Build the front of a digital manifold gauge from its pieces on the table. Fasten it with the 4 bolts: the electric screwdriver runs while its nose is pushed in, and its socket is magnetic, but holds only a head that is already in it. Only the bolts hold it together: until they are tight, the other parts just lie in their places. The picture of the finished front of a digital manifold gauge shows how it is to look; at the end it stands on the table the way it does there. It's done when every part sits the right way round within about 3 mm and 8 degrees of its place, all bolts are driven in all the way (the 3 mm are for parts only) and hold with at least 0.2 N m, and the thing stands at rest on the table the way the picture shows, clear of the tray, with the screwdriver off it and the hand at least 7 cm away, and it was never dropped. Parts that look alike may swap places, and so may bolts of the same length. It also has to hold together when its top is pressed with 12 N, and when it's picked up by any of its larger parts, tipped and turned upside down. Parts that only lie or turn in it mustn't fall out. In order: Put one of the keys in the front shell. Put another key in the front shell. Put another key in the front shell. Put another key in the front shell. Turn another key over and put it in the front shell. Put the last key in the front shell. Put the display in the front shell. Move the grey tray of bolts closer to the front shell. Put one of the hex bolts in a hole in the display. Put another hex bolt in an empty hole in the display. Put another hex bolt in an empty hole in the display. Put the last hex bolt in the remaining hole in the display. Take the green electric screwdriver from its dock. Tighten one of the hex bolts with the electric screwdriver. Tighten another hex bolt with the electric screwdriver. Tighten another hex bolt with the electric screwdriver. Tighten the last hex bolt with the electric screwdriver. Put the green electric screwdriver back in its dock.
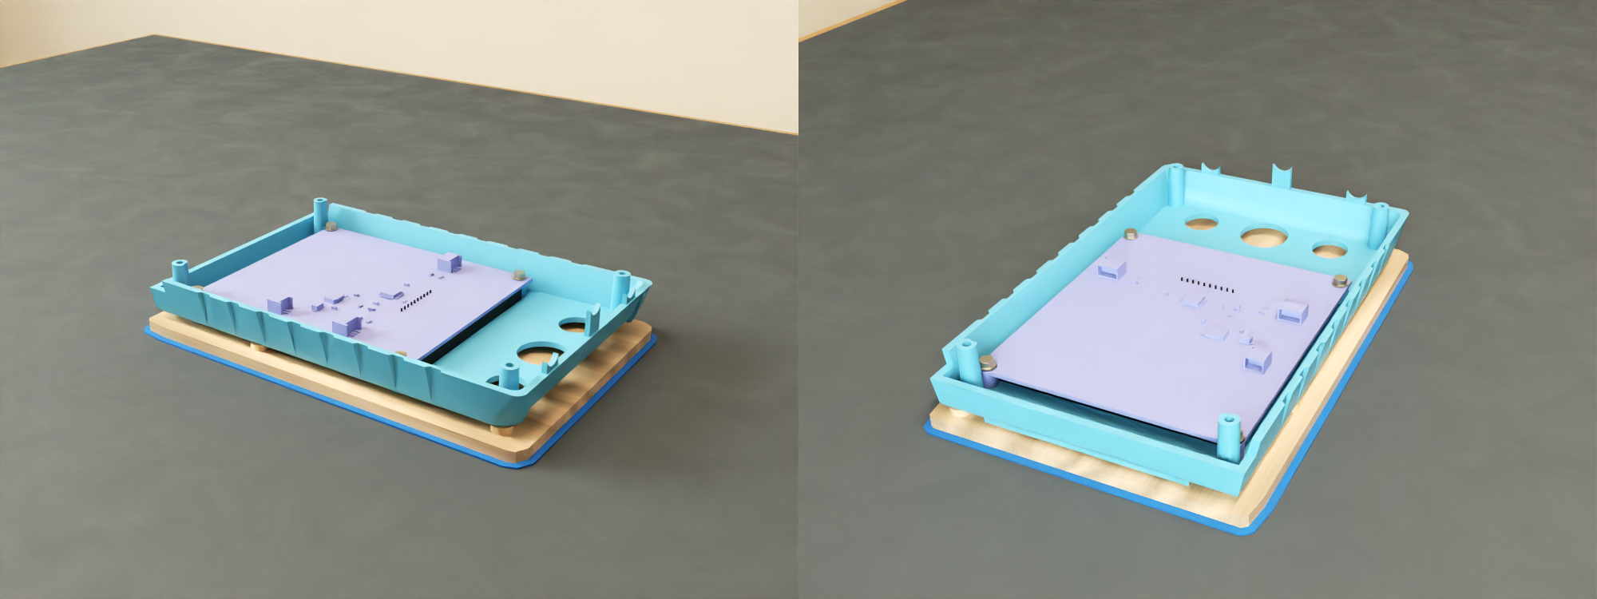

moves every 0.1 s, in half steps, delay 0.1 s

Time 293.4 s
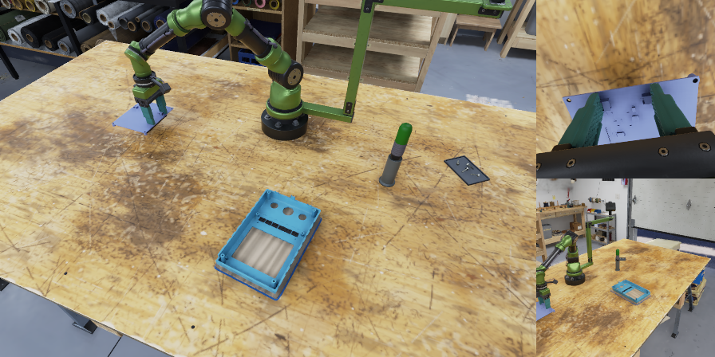C545 R401664479500600501462500408059e466570462

R558488430e558478472
R559492431501502499500
R559494431
R559496431
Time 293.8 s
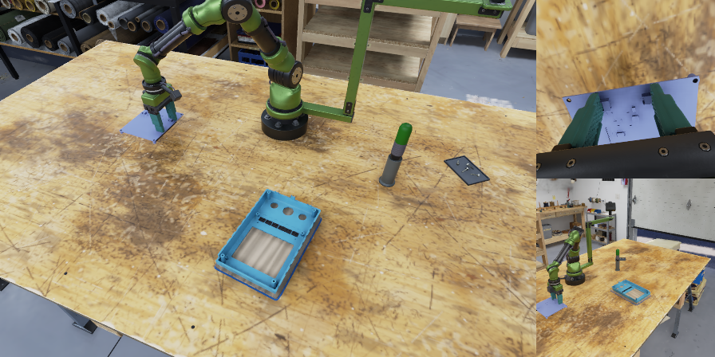C545 R413661465500600502460502408059e478565456

R561494430500502500500
R562494431
R561494430503502500500
R561494430
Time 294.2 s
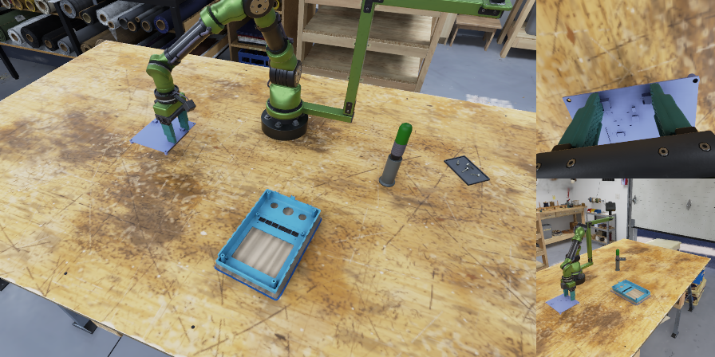C545 R427661450500600503459503409059e490561455

R559494431
R558496433500500500500
R559494431501502499500
R562494431
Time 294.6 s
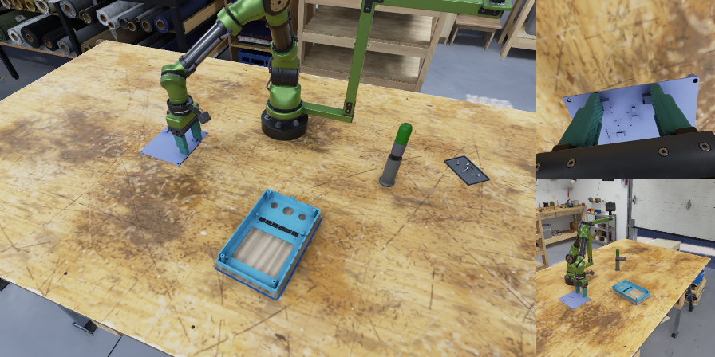C545 R439660435501600504458504409059e500559454

R559496431e540504488
R559498431500502500500
R558496430
R559496428503502500500
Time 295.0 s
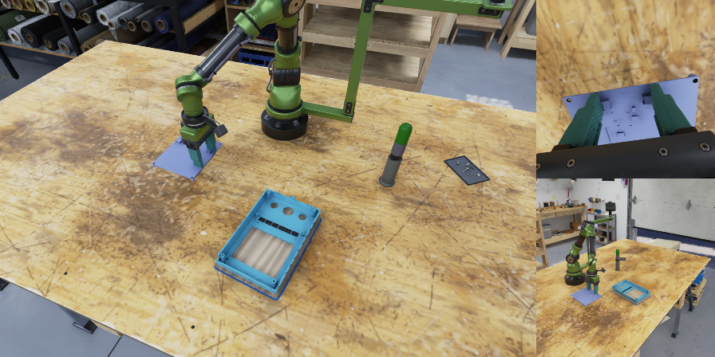C545 R454659419501600505457505410059e509560450

R561498430
R562500431
R561498430500502500500
R561498430
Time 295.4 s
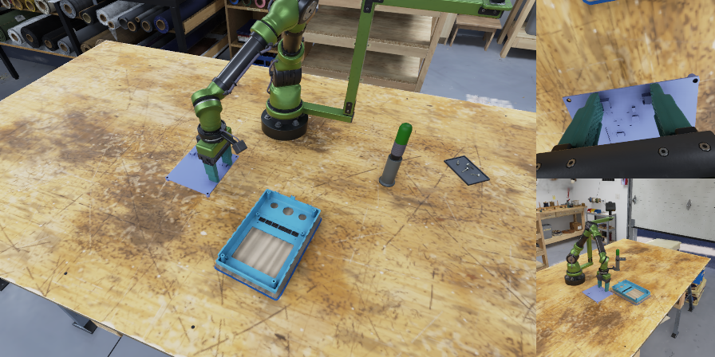C545 R465659406501600506456506410059e514563447

R561498430
R562500429500500500500
R561502430503502500500
R561502430
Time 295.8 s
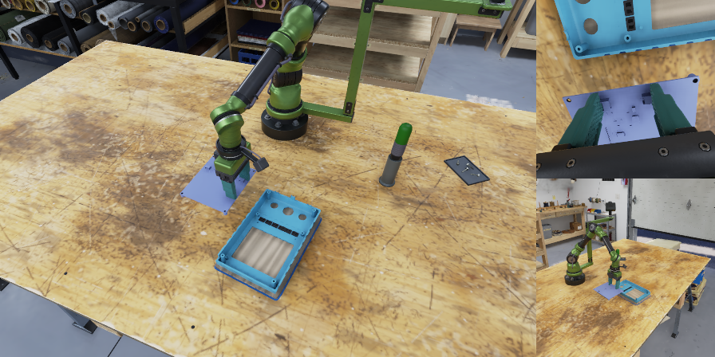C545 R478659391502600507455507411059e520567442

R559500428
R558498427500502500500
R557500428
R557502428
